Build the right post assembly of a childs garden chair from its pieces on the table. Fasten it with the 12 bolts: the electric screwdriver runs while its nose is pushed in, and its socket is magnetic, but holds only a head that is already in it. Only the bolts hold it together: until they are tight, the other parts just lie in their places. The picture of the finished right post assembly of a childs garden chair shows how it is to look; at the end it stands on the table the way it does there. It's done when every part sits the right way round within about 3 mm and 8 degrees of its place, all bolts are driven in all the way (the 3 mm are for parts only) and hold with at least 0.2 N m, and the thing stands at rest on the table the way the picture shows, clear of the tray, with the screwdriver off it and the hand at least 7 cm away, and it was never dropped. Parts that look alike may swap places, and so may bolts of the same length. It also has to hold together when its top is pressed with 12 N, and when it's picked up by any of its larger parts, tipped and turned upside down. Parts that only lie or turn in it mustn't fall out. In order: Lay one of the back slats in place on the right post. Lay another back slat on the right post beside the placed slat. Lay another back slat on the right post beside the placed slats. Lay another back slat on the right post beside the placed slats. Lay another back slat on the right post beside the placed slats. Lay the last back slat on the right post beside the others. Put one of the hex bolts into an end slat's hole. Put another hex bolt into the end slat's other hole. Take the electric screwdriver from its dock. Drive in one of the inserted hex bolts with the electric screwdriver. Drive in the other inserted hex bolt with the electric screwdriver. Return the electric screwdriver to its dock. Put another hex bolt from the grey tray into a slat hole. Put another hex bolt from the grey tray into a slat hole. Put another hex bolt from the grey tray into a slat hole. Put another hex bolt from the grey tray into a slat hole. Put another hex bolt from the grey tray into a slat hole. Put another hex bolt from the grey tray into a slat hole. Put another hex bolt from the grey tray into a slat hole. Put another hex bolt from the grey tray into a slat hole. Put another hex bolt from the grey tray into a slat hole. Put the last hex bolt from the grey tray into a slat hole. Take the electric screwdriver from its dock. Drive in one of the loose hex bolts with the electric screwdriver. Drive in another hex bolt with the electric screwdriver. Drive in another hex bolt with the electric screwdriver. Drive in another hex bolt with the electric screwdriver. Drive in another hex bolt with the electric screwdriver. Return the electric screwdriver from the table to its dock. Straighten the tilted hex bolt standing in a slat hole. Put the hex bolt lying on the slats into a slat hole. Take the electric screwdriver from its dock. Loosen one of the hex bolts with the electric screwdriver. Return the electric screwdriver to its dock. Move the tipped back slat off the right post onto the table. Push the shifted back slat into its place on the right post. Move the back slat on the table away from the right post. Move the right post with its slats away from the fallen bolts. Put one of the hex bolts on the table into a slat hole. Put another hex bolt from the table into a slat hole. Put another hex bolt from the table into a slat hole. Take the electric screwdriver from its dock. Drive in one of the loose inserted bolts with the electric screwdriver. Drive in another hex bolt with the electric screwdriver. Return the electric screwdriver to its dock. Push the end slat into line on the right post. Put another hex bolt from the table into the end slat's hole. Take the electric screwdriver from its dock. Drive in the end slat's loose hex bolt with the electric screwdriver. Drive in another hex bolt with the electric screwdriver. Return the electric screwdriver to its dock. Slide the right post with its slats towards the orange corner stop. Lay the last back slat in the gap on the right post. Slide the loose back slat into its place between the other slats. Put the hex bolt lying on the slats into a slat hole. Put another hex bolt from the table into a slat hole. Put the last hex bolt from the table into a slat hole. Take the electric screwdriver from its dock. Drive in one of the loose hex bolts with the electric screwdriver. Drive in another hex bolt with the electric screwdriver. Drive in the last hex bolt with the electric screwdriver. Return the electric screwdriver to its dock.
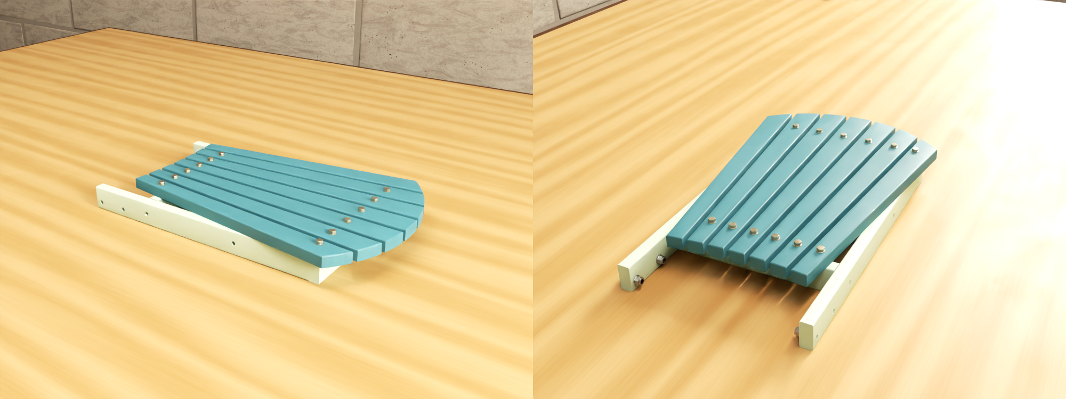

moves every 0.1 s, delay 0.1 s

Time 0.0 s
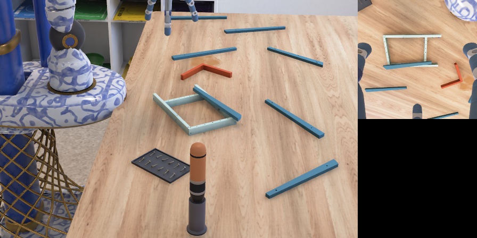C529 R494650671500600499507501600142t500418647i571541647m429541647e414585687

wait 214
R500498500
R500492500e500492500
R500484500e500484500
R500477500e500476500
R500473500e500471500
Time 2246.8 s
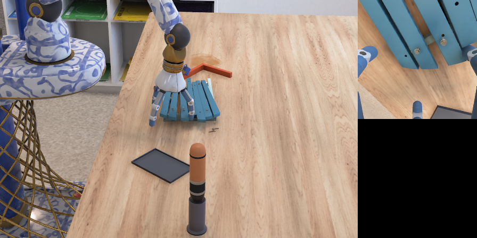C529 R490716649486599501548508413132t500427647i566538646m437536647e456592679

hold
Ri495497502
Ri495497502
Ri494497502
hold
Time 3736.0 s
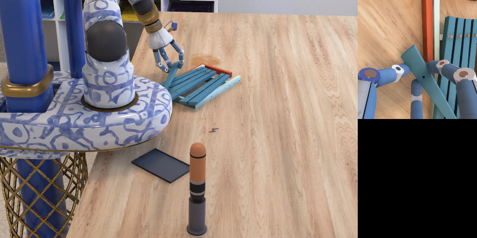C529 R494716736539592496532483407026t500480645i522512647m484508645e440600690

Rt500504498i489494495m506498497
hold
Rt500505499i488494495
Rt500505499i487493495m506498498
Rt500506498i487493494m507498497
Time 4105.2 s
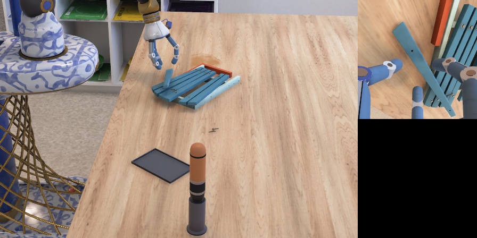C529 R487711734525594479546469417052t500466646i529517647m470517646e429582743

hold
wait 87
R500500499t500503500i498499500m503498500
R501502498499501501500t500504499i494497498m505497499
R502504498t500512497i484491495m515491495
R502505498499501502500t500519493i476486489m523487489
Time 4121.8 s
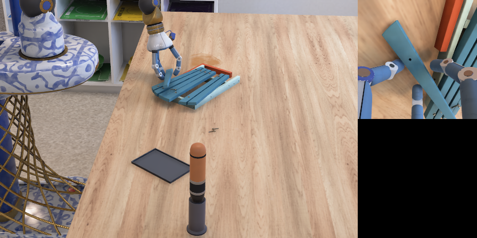C529 R489720731523594477546468417044t500470647i526515647m474515647e436590747

Rt500502499i497498499m503498499
Rt500504498i495497497m505497497
Ri495497497
Rt500505499i494497498m505498498
Rm504499499
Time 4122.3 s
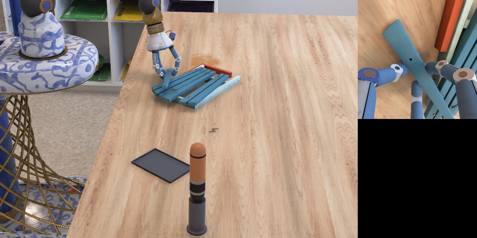C529 R489720731523594477546468417028t500478646i520511646m481509645e436590747

Ri494496498
Rt500502500m504500500
hold
Rm504501499
Rt500502499
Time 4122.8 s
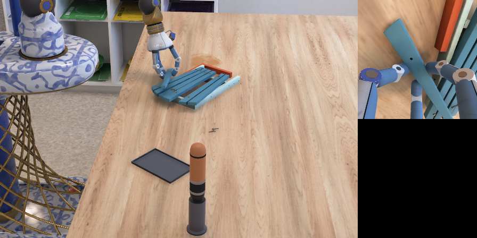C529 R489720731523594477546468417026t500479646i520511647m482509646e436590747

hold
Ri494497498
hold
hold
Rm504502499
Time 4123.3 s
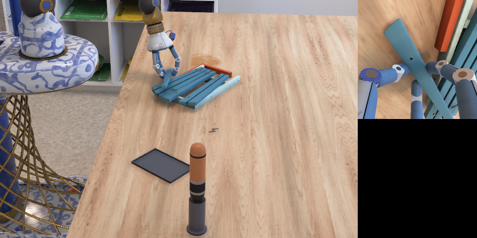C529 R489720731523594477546468417026t500480646i520512647m483509646e436590747

hold
hold
hold
hold
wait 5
Ri493496497
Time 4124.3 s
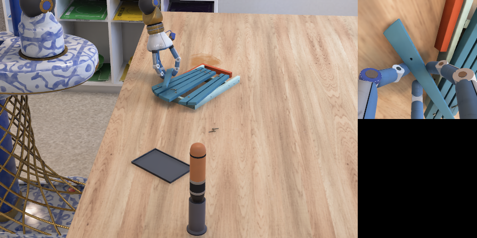C529 R489720731523594477546468417026t500480646i520512647m483510646e436590747

hold
R500499500
R500497500501500500500
R500496500
R500495499501500500500
R500494500501500500500
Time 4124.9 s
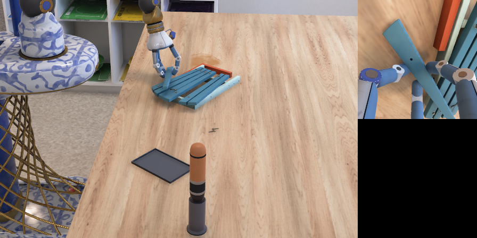C529 R489719731523595478546469417026t500480646i520512647m483510646e436588745

R500493500501500500500
R498493500502499501500
R495492500504498504500
R494491499505497506500i492497497
R494489499506497506500
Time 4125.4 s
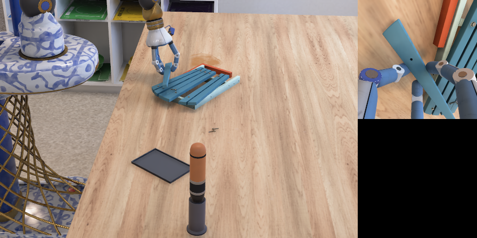C529 R488715731519597483549476416026t500480646i520512647m483510646e436584737

R493489500505496506500
R493490500505496506500i493496497
R493491500505496507500
R493490499506496507500
R495491495505492506500
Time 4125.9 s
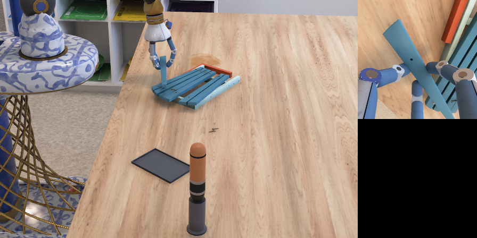C529 R484710731509599493557489419026t500480646i520512647m483510646e436579724

R499495487503485505500
R502498481501479503500
R503499478500476502500
R502499477500475502500
R502499477501475502500
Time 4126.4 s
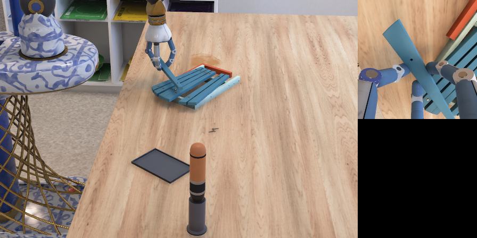C529 R485708723505600497580494441026t500480646i520512647m483510646e438578714

R503499477501475501500
R503499478501475501500
R503499478500474501500e499502472
R503499478500475500500
R502499477501475500500
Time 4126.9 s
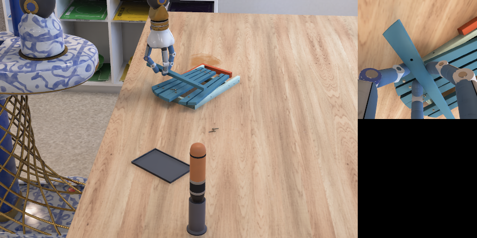C529 R487708712504600500598496483026t500480646i520512647m483510646e439579700

R502499478501475500500i492496497
R503499477501475500500
R503499477500475500500
R503499477501475500500
R503499478501474500500
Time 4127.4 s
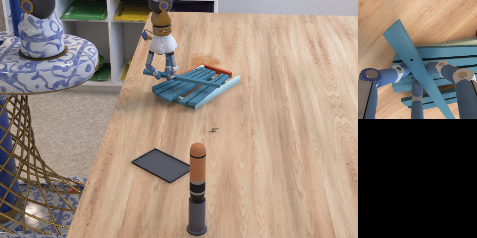C529 R489708700503600502596496528026t500480646i520512647m483510646e438581687

R502499477501475499500
R502500477501475499500
R503501477501475499500
R504502477501475499500
R503503478501475499500
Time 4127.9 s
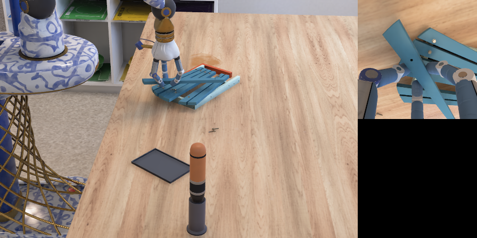C529 R491708687502600506571494570026t500480646i520512647m483510646e435586671

R502503478501475498500
R503503478501475498500
R502504479501475498500
R503505479501475498500
R502505480501477498500
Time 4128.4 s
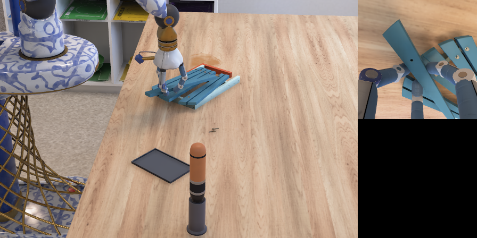C529 R493710676501600509532491594026t500480646i520512647m483510646e433593659

R502504482501479498500
R501503485500483498500
R501502490500489498500e495509488
R501501496500495499500
R500500499
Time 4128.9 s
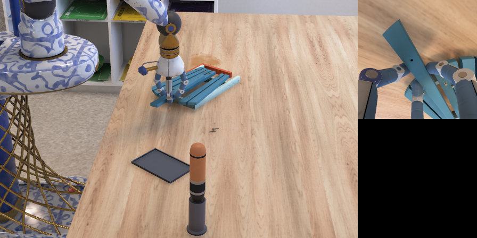C529 R494712670501599511507489599026t500480646i520512647m483510646e431598652

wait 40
Ri492495497
hold
hold
hold
hold
hold
hold
hold
hold
hold
R500501500501499499500
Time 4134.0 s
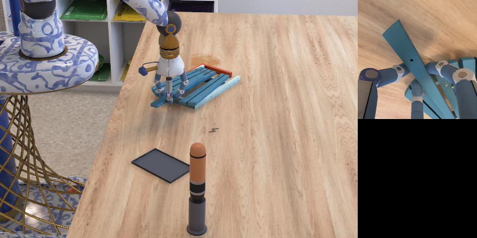C529 R494712670501599510507490599026t500480646i520512647m483510646e431598652

R500504500501499498500
R499505500502499497500
R499506500502499496500
R499506499502499495500
R499506499502499496500
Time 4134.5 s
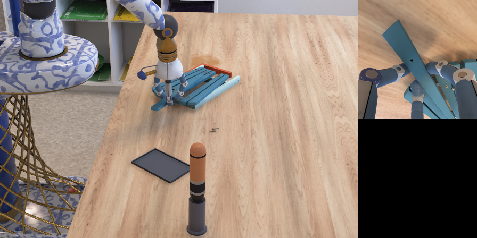C529 R494714670506599513504486599026t500480646i520512647m483510646e429599650

R499505500501499497500
R500505500501499497500
R500505500
R500505500501500498500
R500505500
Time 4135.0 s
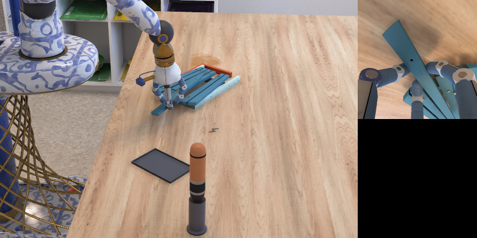C529 R494717670510598515502484599026t500480646i520512647m483510646e428601648

R499506499
R500505500
hold
R500500500
Ri492496497
hold
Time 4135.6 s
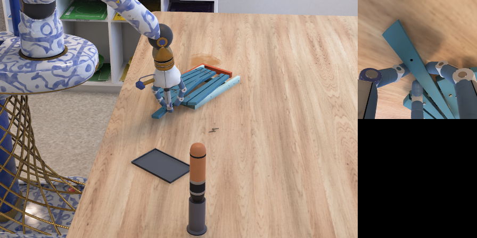C529 R494719670511598516502484599026t500480646i520512647m483510646e429602647

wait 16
R500500500
R500502500500501500500
R500504500
R500500500500500500500
hold
Rm503502500
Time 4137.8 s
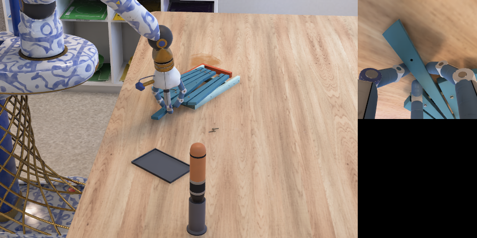C529 R494720669511598516503484599026t500480646i520512647m483509645e429602647

hold
hold
hold
hold
Rm504501499
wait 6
Ri493495497
hold
hold
hold
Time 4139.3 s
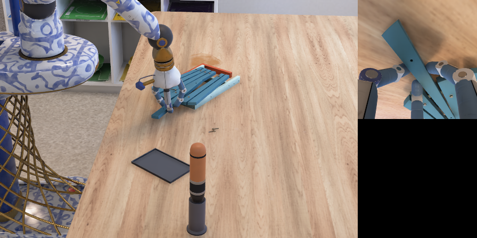C529 R494720670511598516503484599026t500480646i520512647m483509646e429602647

hold
hold
hold
Rt500501500
hold
Ri492496497
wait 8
